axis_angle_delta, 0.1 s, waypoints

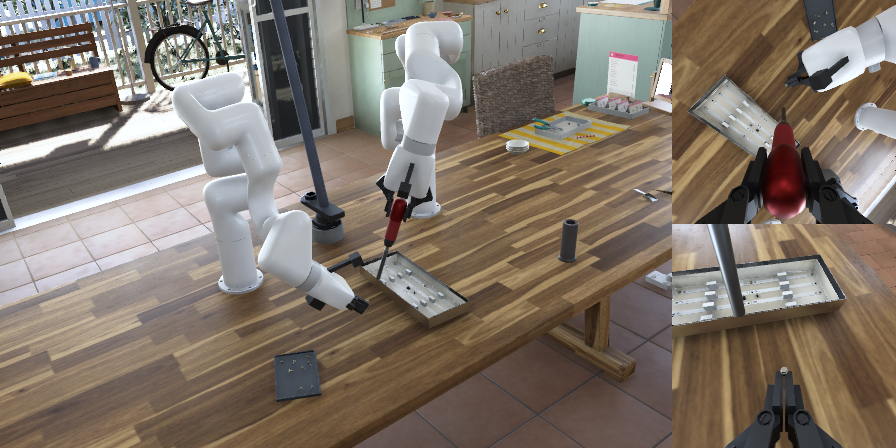R 431 -189 60, 19 69 -70, 96 -26 0, 2. L 442 -58 277, -16 -26 -95, -70 -65 30, 35. Camera 1476 -857 920, -76 46 -46, 55 83 -8

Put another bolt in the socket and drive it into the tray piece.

right gripper: 0.0
left position: 1.4 -2.6 -0.2; rotation: -0.20 -0.07 0.98 11.2; gripper: 0.0
